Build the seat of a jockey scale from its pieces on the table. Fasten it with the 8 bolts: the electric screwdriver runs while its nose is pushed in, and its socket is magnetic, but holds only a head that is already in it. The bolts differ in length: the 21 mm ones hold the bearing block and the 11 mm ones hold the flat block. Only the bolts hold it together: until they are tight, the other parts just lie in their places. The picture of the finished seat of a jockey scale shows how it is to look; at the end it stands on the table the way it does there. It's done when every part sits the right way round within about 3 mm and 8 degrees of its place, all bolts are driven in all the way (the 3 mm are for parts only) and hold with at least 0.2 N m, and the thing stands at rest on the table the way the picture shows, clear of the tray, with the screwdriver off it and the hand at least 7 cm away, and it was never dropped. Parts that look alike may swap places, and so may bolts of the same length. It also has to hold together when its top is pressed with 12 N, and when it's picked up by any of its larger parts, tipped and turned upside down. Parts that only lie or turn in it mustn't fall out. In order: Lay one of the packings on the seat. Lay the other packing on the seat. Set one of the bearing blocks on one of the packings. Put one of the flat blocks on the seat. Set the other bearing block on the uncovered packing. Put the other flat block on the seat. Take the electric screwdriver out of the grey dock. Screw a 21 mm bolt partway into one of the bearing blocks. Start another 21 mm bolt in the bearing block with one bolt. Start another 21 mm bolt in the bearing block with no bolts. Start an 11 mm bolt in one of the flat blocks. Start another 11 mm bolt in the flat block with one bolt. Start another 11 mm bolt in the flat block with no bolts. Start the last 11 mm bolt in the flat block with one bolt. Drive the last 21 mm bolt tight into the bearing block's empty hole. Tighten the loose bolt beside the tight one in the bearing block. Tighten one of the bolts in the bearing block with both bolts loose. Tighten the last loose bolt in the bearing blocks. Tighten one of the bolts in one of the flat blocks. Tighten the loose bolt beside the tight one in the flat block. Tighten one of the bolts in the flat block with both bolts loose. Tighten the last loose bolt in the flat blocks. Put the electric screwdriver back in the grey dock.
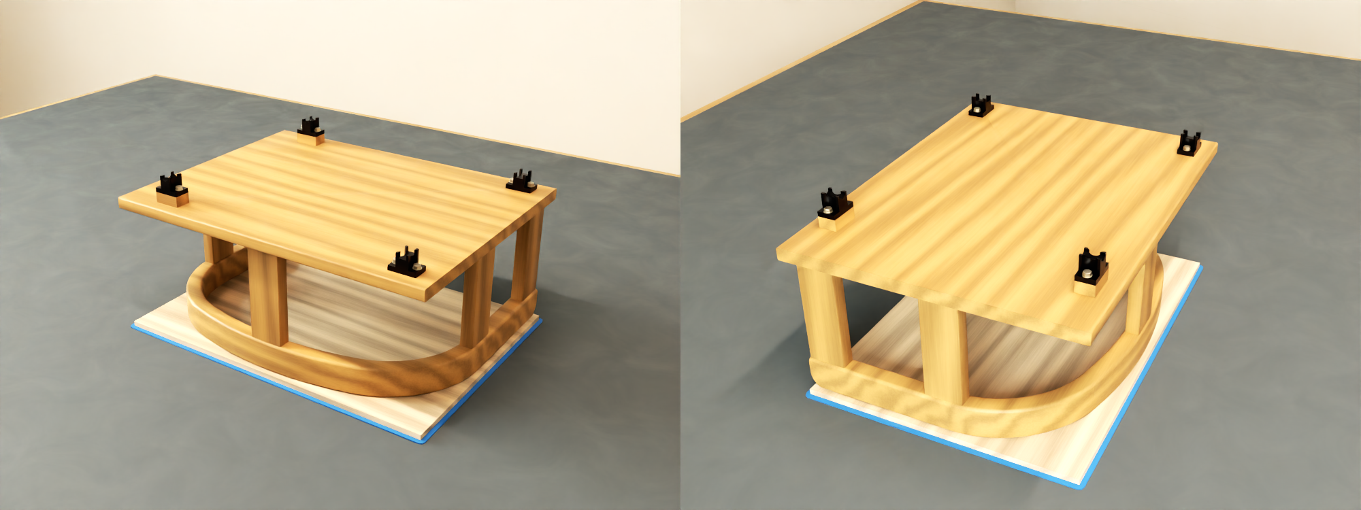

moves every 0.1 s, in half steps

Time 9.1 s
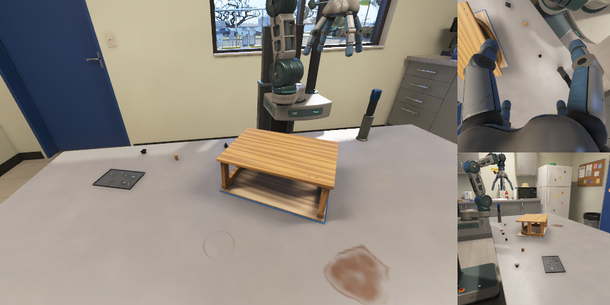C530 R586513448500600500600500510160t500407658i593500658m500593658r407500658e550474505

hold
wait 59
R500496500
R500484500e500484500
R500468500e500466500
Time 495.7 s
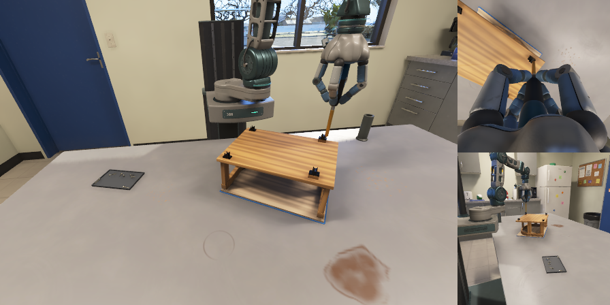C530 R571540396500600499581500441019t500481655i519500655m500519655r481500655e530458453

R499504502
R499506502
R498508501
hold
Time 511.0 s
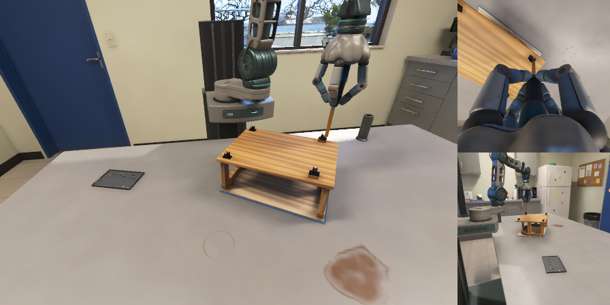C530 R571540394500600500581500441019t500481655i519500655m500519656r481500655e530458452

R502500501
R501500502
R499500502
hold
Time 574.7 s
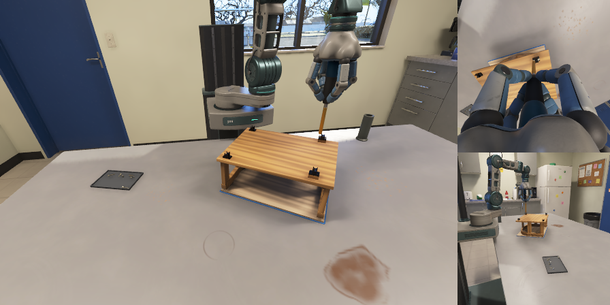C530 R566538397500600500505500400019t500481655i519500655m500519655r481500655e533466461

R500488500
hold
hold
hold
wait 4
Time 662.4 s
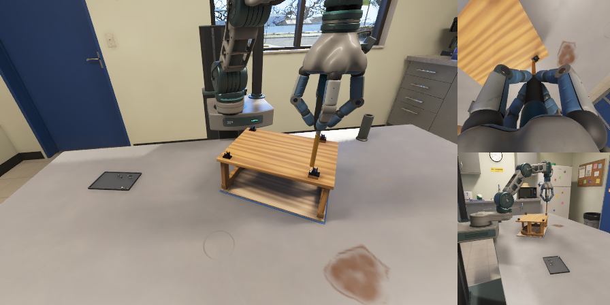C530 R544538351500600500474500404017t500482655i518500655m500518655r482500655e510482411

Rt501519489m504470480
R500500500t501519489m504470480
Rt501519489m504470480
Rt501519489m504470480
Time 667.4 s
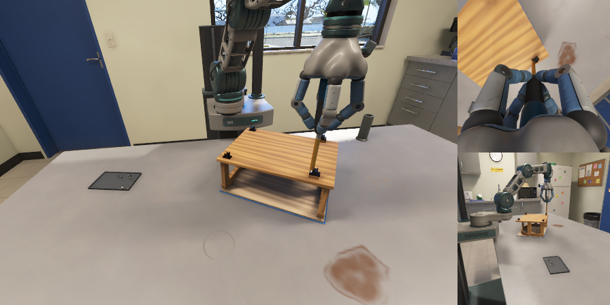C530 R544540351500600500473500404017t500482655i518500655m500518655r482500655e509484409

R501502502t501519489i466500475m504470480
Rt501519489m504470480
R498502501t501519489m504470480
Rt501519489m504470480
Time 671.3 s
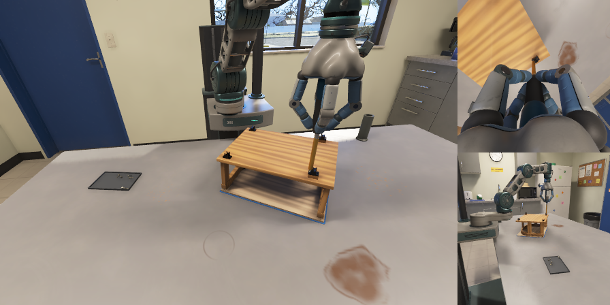C530 R544540352500600500474500404017t500482655i518500655m500518655r482500655e509484409

R504498499t501519489m504470480
R504498501t501519489m504470480
R503500503t501519489m504470480
R501500504t501519489m504470480
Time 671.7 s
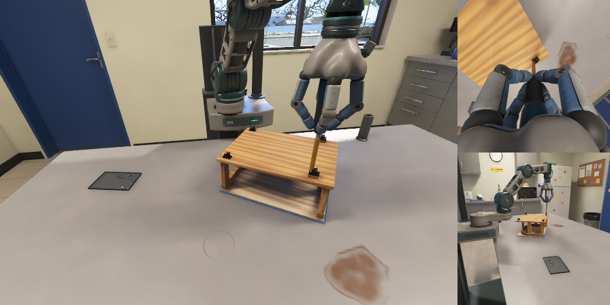C530 R544540352499600500474500404017t500482655i518500655m500518655r482500655e510484409

R497498503t501519489m504470480
R496498501t501519489m504470479r533500475
R496498501t501519489m504470479
R495500497t501519489m504470480
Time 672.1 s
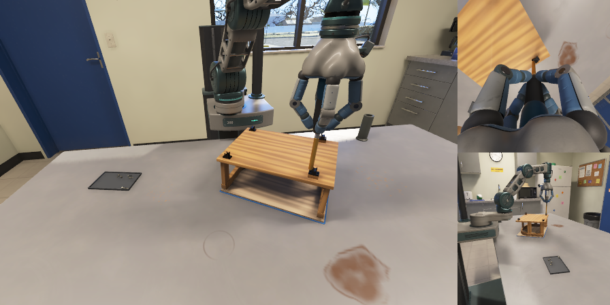C530 R544540352500600500474500404017t500482655i518500655m500518655r482500655e509484409

R497500497t501519489m504470480
R501498498t501519489m504470480
R506498500t501519489m504470480
R506498500t501519489m504470480
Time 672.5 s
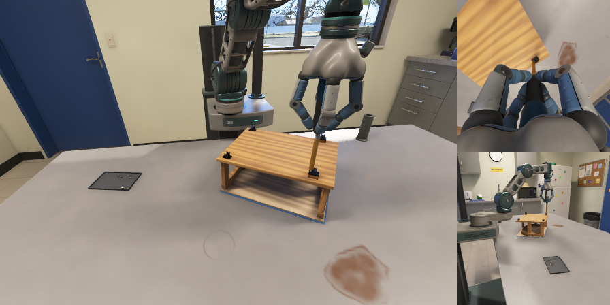C530 R544540351500600500474500404017t500482655i518500655m500518655r482500655e510484409

R501498504t501519489m504470480
R497498505t501519489m504470480
Rt501519489m504470480
Rt501519489m504470480
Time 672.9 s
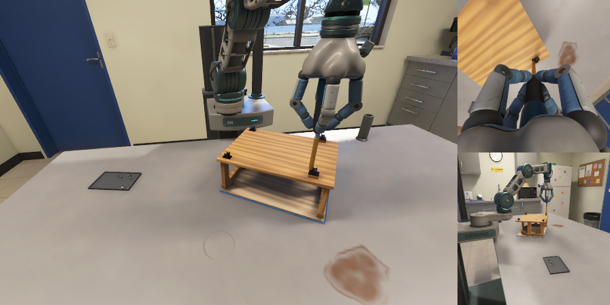C530 R544540352500600500474500404017t500482655i518500655m500518655r482500655e509484409

Rt501519489m504470480
Rt501519489m504470480
Rt501519489m504470480
R500500500t501519489m504470480
R501502502t501519489m504470480
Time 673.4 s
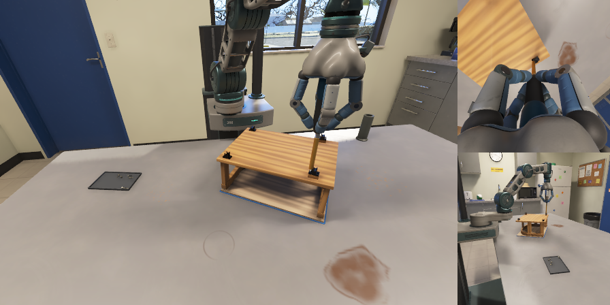C530 R544540352500600500474500404017t500482655i518500655m500518655r482500655e509484409

Rt501519489m504470480
R500502500t501519489m504470480
Rt501519489m504470480
Rt501519489m504470480
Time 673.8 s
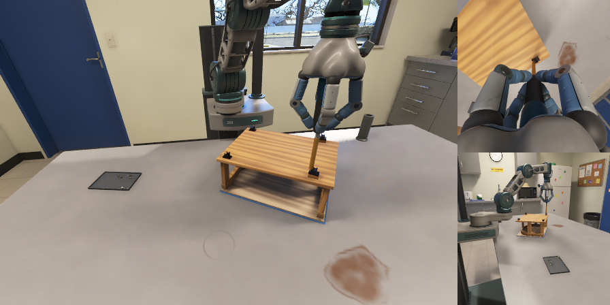C530 R544540352500600500474500404017t500482655i518500655m500518655r482500655e509484409

Rt501519489m504470480
Rt501519489m504470480
R500506500t501519489m504470480
R500508500t501519489m504470480
R499510498t501519489m504470480
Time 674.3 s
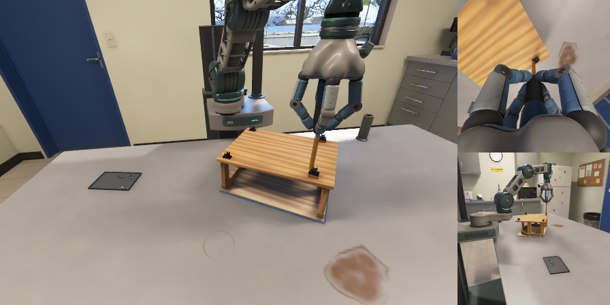C530 R544540352500600500474500404017t500482655i518500655m500518655r482500655e509485408

R499510498t501519489m504470480
Rt501519489m504470480
Rt501519489m504470480
Rt501519489m504470480
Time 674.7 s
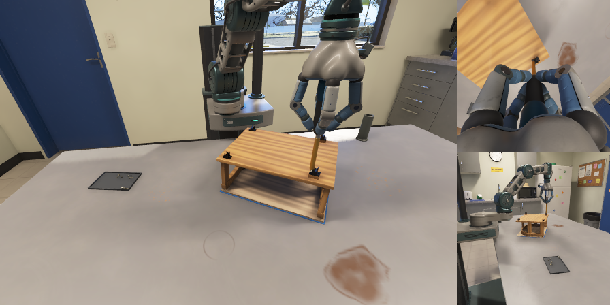C530 R544541352500600500474500404017t500482655i518500655m500518655r482500655e508485408

Rt501519489m504470480
Rt501519489m504470480
Rt501519489m504470480
Rt501519489m504470480
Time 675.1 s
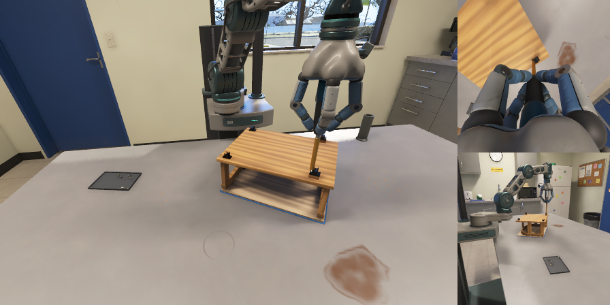C530 R544541352500600499474499404017t500482655i518500655m500518655r482500655e508485408

Rt501519489m504470480
Rt501519489m504470480
Rt501519489m504470480
Rt501519489m504470480
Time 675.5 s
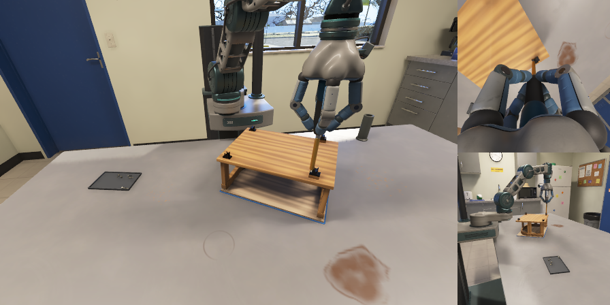C530 R544541352500600499474499404017t500482655i518500655m500518655r482500655e508485408

Rt501519489m504470480
Rt501519489m504470480
Rt501519489m504470480
Rt501519489m504470480
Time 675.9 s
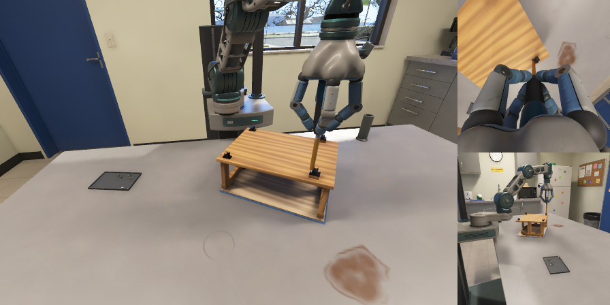C530 R544541352500600499474499404017t500482655i518500655m500518655r482500655e508485408

Rt501519489m505470480
Rt501519489m505470479
R499506498t501519489m505470479
Rt501519489m505470480
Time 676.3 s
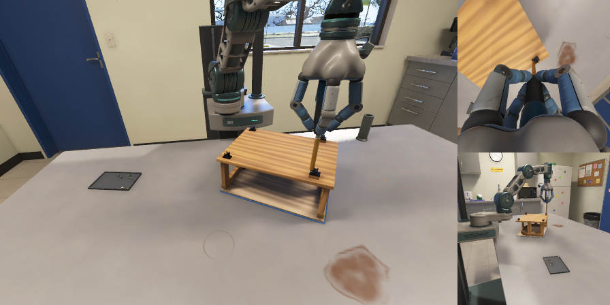C530 R544541352500600499474499404017t500482655i518500655m500518655r482500655e508485408

R500508500t501519489m505470480
Rt501519489m505470480
Rt501519489m505470479
Rt501519489m505470479
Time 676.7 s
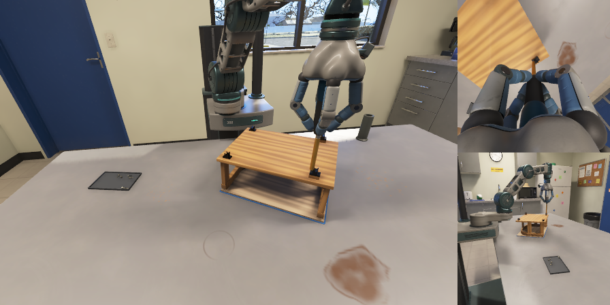C530 R544541352500600499474499404017t500482655i518500655m500518655r482500655e508485408

R501508502t501519489m505470479
Rt501519489m505470480
Rt501519489m505470479
Rt501519489m505470479
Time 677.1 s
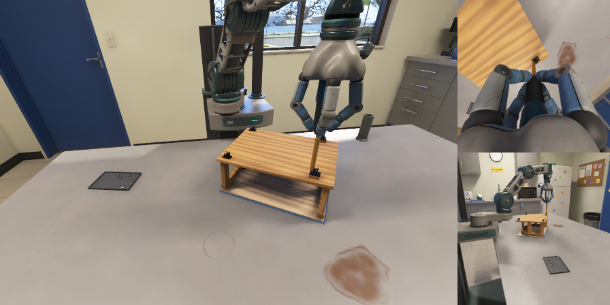C530 R544541352500600499474499404017t500482655i518500655m500518655r482500655e508485408

Rt501519489m505470479
Rt501519489m505470479
R498508499t501519489m505470479
Rt501519489m505470479
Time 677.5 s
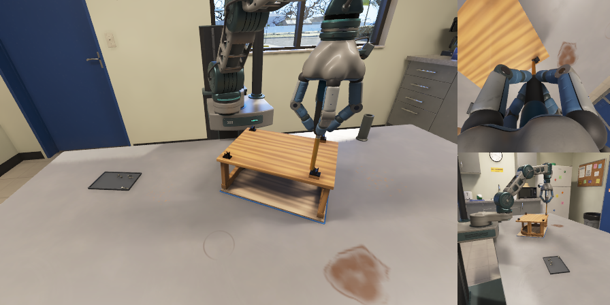C530 R544541352500600499474499404017t500482655i518500655m500518655r482500655e508485408

Rt501519489m505470479
R500510500t501519489m505470479
Rt501519489m505470479
Rt501519489m505470479
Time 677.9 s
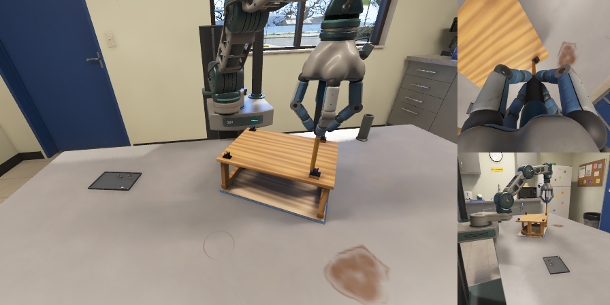C530 R544541352500600499474499404017t500482655i518500655m500518655r482500655e508485408

Rt501519489m505470479
Rt501519489m505470479
Rt501519489m505470479
Rt501519489m505470479
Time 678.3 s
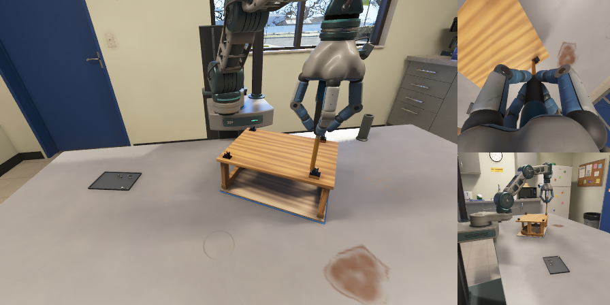C530 R544541352500600499474499404017t500482655i518500655m500518655r482500655e508485408

Rt500520488i468500478m500468477r533500477
hold
hold
R499510498
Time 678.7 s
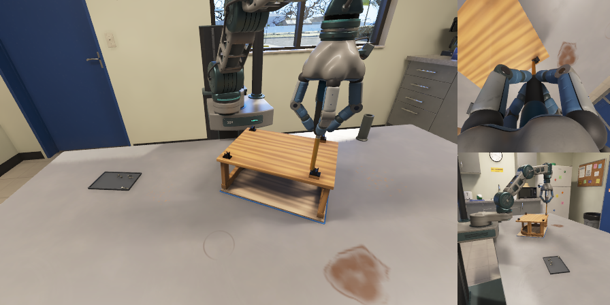C530 R544541352500600499474499404017t500482655i519500655m500518655r482500655e508485408

hold
hold
hold
hold
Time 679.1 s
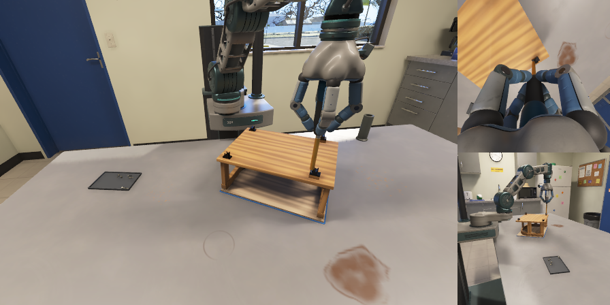C530 R544541352500600499474499404017t500482655i519500655m500518655r482500655e508485408

hold
hold
R499506498
R499504498
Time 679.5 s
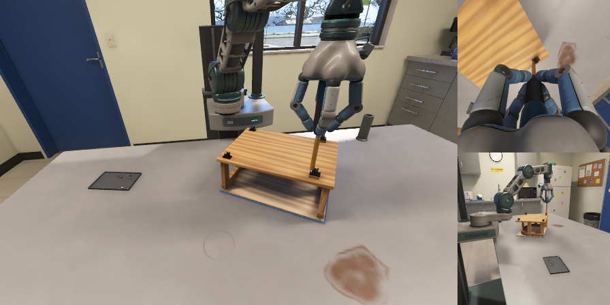C530 R544541352500600499474500404018t500482655i519500655m500518655r481500655e508485408

R500498500
R500492500
R498488501
R498484501
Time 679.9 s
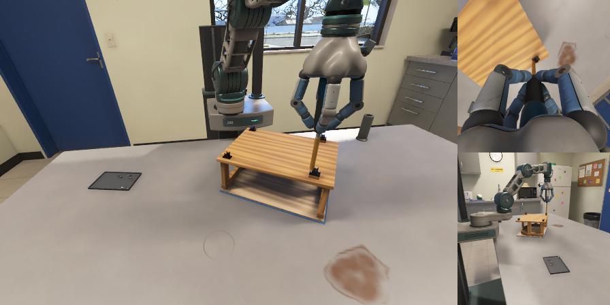C530 R544539351500600500474500404018t500482655i519500655m500518655r481500655e510483410

R499480502
R499484502
R500490500
hold
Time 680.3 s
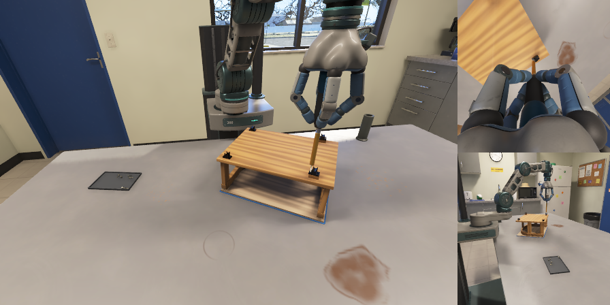C530 R544537352500600500474500404018t500482655i519500655m500518655r481500655e512480413

hold
hold
hold
hold
hold
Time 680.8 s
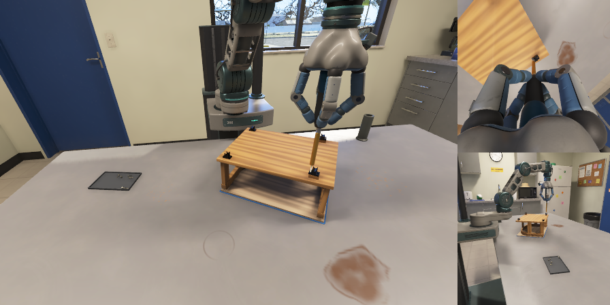C530 R544537352500600500474500404018t500482655i519500655m500518655r481500655e512480413

hold
hold
hold
hold
hold
hold
hold
hold
hold
hold
hold
hold
hold
Ri468500477
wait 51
R500486500e500490500
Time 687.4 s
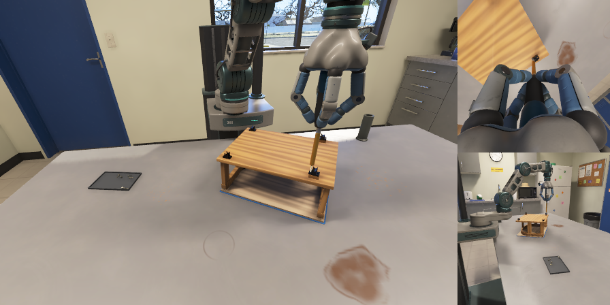C530 R544537352500600500474500404018t500482655i519500655m500518655r481500655e512480413

R500470500e500472500
R498458501e500460500
R498458501e500460500
R500468500e500468500
